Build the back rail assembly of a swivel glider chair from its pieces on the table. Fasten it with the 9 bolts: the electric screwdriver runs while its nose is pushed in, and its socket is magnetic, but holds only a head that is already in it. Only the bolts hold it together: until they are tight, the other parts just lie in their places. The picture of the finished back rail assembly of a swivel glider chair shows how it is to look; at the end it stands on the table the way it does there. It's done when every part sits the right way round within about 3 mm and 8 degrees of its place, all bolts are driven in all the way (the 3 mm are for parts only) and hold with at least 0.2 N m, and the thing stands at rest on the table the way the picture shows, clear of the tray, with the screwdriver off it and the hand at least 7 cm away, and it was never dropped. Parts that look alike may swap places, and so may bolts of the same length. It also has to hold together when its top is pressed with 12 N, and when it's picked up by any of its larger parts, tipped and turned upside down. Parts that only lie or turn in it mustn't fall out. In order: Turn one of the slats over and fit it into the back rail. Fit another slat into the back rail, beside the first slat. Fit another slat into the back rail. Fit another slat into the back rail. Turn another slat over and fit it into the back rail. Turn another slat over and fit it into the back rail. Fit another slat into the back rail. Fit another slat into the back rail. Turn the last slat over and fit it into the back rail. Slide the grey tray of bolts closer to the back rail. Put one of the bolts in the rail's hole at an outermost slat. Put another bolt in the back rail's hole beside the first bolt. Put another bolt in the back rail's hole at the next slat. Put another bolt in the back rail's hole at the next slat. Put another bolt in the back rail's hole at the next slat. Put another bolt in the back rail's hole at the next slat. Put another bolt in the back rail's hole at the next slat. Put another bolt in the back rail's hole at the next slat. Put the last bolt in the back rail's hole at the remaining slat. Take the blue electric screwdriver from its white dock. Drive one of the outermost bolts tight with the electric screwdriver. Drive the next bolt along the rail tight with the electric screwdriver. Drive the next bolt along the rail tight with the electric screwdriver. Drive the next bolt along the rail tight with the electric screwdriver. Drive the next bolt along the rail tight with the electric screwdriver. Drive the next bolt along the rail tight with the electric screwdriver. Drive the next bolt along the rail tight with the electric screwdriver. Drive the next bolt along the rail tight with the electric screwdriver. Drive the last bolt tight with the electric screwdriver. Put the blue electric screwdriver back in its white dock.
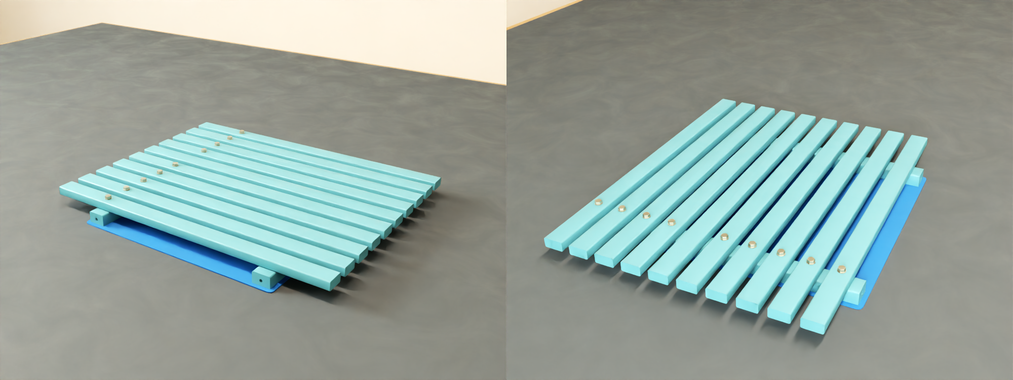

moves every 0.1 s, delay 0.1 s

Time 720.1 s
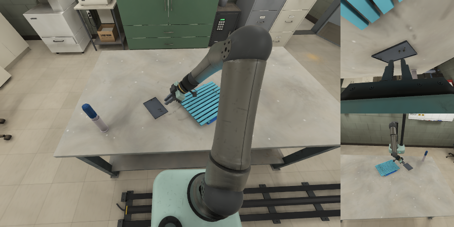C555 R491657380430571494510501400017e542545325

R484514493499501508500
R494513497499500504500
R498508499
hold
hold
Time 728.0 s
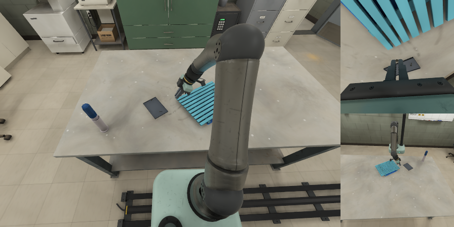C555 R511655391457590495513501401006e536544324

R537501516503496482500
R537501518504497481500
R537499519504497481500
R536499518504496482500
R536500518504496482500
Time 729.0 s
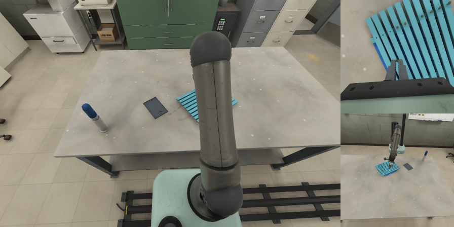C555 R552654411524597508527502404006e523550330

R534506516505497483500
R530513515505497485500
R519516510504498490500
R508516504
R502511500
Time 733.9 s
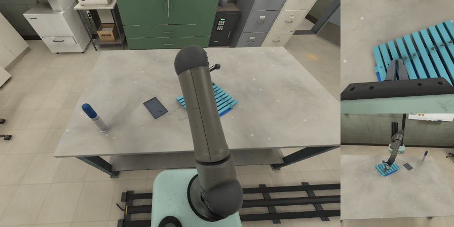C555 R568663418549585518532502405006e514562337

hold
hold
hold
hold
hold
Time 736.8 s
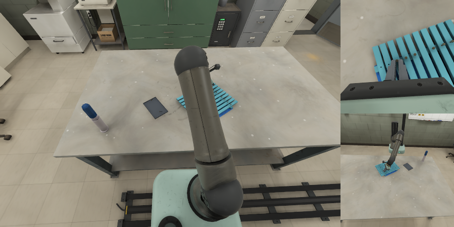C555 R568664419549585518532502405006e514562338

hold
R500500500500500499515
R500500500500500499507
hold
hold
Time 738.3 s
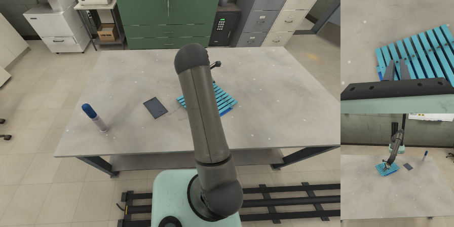C555 R568659419550585518532501405013e514560336

hold
hold
hold
hold
hold
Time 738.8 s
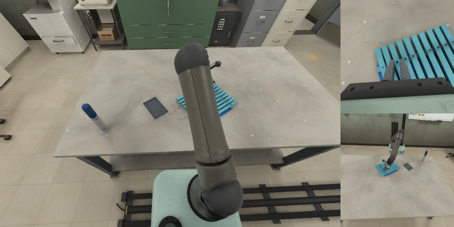C555 R568659419550585518532501405013e514560336

hold
hold
hold
hold
hold
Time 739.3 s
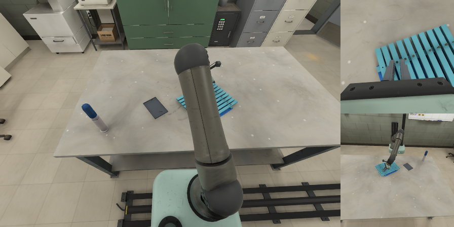C555 R568659419550585518532501405013e514560336

hold
hold
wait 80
R498496498500499501500
R494489496500498501500
R490485494499495502500
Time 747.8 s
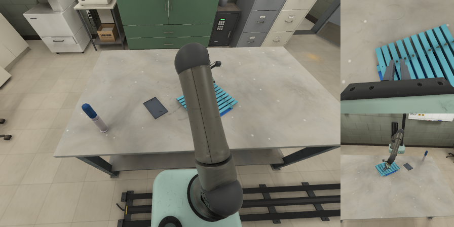C555 R568658418549585519533502406013e514559335

R484486492498491504500
R483490490497487507500
R482494491496484508500
R483498491495484507508
R482500492495484507500
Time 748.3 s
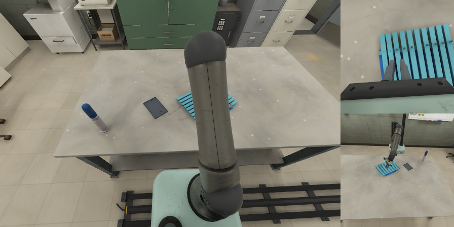C555 R559652413535591523553501415016e520549327

R483501492495484507500
R485501492494483507500
R485502491493483507500
R485501492493484507500
R484501492493484506500
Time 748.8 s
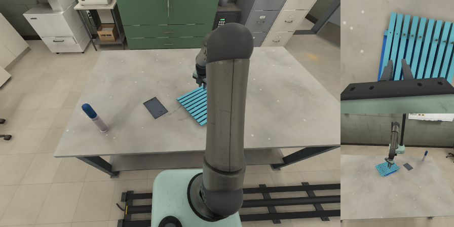C555 R550653409516596521577501436021e530543323

R484501491493484505500
R484501491493484505500
R483501491492483504500
R483502492492483503500
R484502492492484503500
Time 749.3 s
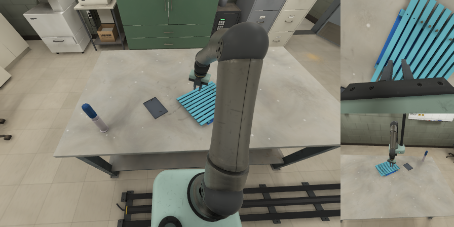C555 R540653404503599510593501463021e537543323

R485501491491484503500
R483501490491484502500
R482501490491484501500
R483501491491483501500
R484501491491483501500
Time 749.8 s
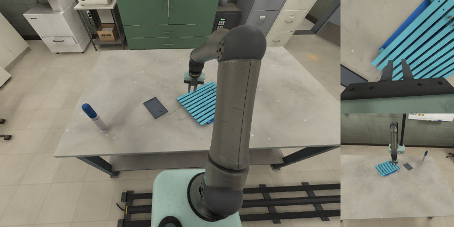C555 R531654399499600494600501493021e539545326

R484501491491484500500
R484501491491484499500
R484501491492484498500
R484501491492484498500
R484501491492483498500
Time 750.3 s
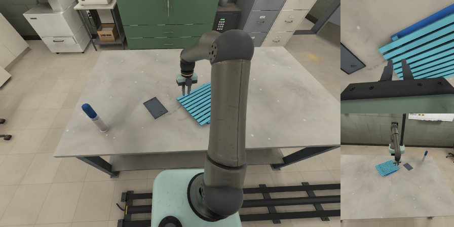C555 R522654393504598478597501524021e536549330

R484502491491483497500
R484500492492484496500
R484500492492484496500
R484501491492484495500
R484501491493484495500
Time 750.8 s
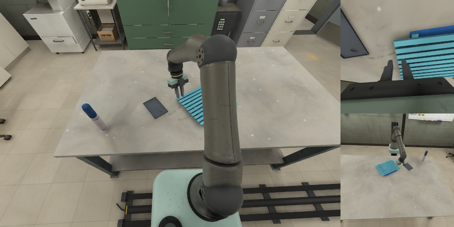C555 R514655388519592467585502553021e529553334

R483501491493483495500
R484501491494483494500
R485501491494484493500
R485501491494484493500
R485502492495483493500e483507502
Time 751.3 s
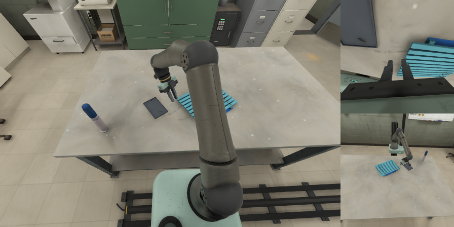C555 R505655383540585465564501577021e519557335

R484501492496483493500
R484501492496484493500
R483501491496484492500
R483501491496483491500
R483501491497483491500
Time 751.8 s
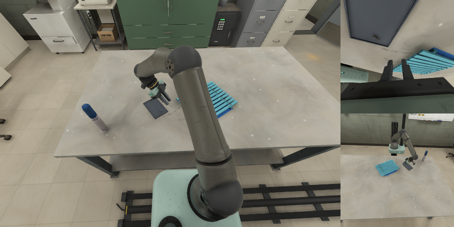C555 R496656378561575475537501593021e509561335

R484501492498484492500
R485501492499484492500
R485502491499484491500
R485505491499484491500
R486508492500486493500
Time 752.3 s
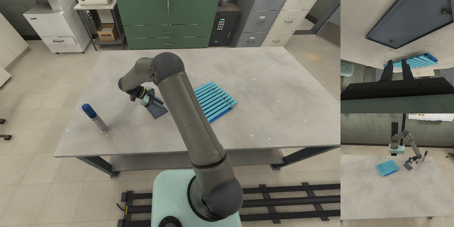C555 R487657373578563495506501600021e497563331

R489511494500489495500
R494513497500494497500
R498510499500497498500
R500505500
hold
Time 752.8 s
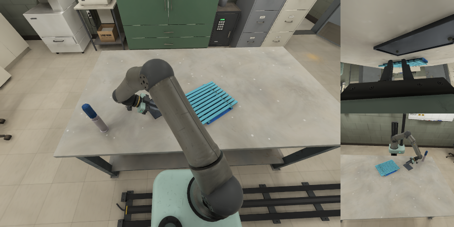C555 R484663371582557506492501600021e489567329

R500500500
hold
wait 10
R500500500500500500493
R501505501
R503511502500498500500
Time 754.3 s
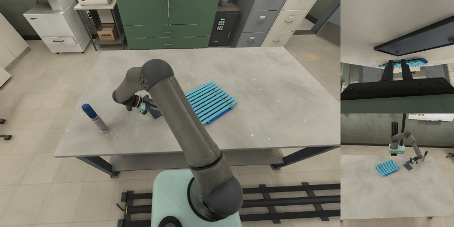C555 R484663371582557506492501600014e489567329

R503514502
R501513501
R500509500
R500504500
R500502500500500501486
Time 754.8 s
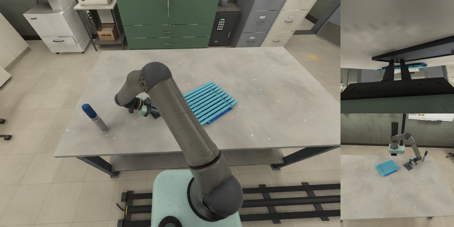C555 R485668372582556508490501600014e488570331

hold
hold
hold
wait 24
R500501500
R502494501
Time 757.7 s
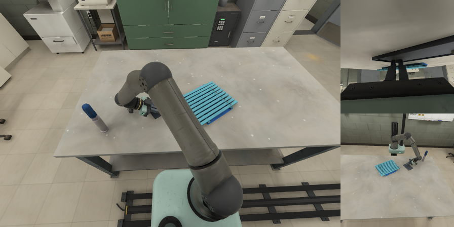C555 R484668372582557507490501600006e488570331

R504486502
R510477506500501503500
R516473511499503506500
R524479516499506510500
R529488518499508513500
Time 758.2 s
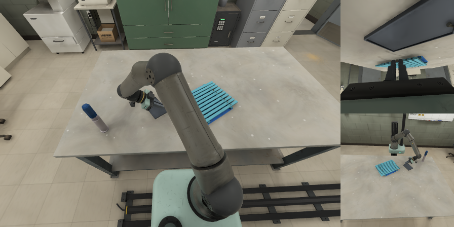C555 R490658376578562505493501600006e494562329

R531494518500509515500
R530497517500509516500
R530499517501509515500
R531499518501509515500
R530500518502509516500
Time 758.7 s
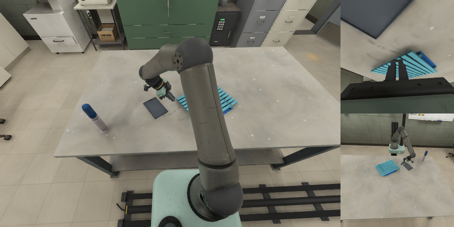C555 R507656385558582493510501599006e514554330

R530500518503509516500e538494501
R530500518503509515500
R531499519503509515500
R530498519504509515500
R529499518505509515500
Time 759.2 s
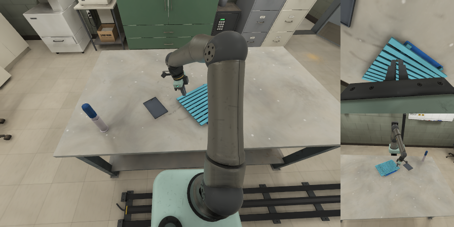C555 R523655396530595490527501596006e533550331

R529499517505509515500
R531500518505509515500
R531500519506509514500
R530500519507508514500
R529500517507508514500
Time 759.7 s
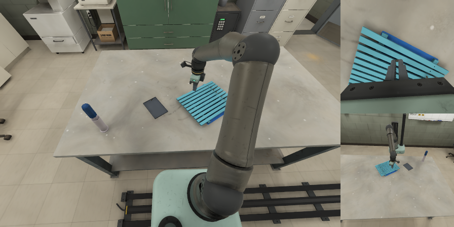C555 R540655406502600498543501590006e552551330

R530500517508509514500
R529500517508509513500
R530499517508509513500
R529500518509509513500
R528500519509509512500
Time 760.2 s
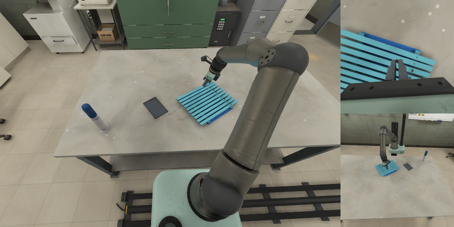C555 R556654415477596514557501582006e570555327

R525506517509508511500
R521513513508506509500
R513516507504504505500
R504514502
R500508500501500500500
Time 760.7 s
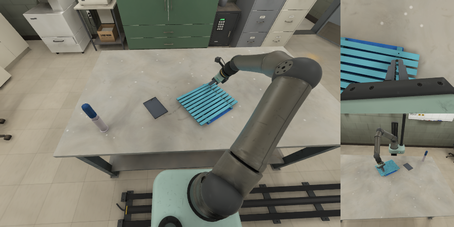C555 R566659422465589529566501575006e584564325

hold
hold
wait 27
R500501500
R499503500
R499504500
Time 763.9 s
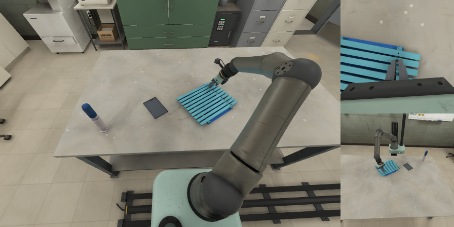C555 R567661422465589529566501575006e585564325

R499504499
R500504499
hold
hold
hold
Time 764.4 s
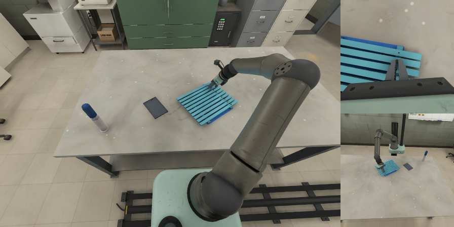C555 R566663422465589529566501575006e585565326

hold
hold
hold
hold
hold
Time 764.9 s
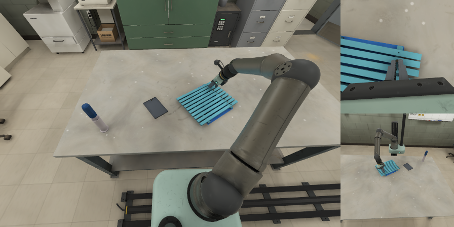C555 R566663422465589529566501575006e585565326

hold
hold
hold
hold
hold
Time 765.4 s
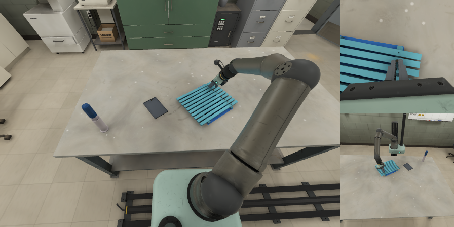C555 R566663422465589529566501575006e585565326

hold
hold
hold
hold
hold
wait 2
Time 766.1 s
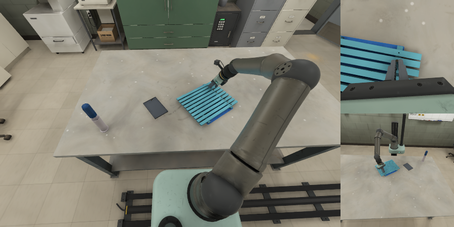C555 R566663422465589529566501575006e585565326

hold
hold
hold
hold
hold
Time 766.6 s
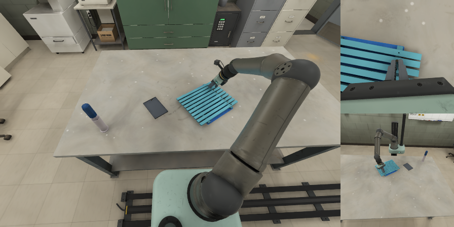C555 R566663422465589529566501575006e585565326

hold
hold
hold
hold
hold
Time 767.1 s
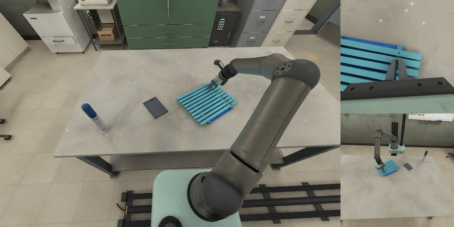C555 R566663422465589529566501575006e585565326

R500502500
R500502501
R499501501
hold
hold
